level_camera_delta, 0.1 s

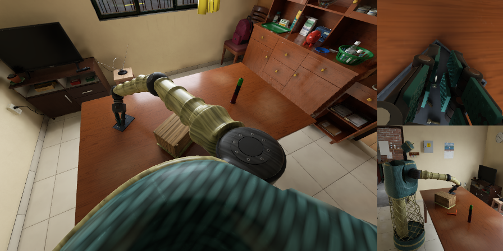R -507 785 590, 4 71 -71, -100 0 -6, 13. Base. Head -50 54. Camera 819, 0 81 59, 100 0 0

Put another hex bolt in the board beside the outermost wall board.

R500502499500500500493 B500500500
